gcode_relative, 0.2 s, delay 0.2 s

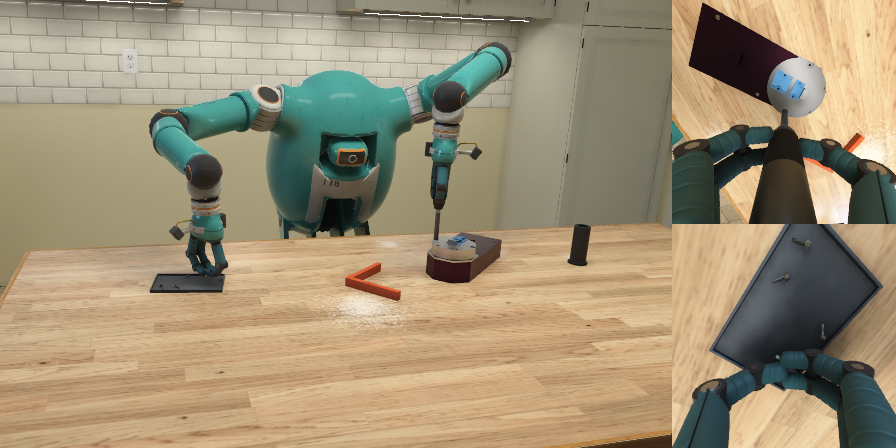R 552 -424 13, -7 3 -100, -86 -51 5, 0, tips 0 -5 128, 12 5 129, -12 5 130. L 570 95 169, -1 -2 -100, 92 -38 -1, 21, tips 0 21 129, 12 -18 130, -12 -16 130. Base. Camera 1915 -524 527, -92 26 -28, 26 97 4

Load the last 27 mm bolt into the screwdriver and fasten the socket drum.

T2 G91 G1 X0.0 Y0.0 Z0.0 A0.0 B0.0 C0.0 S5.8
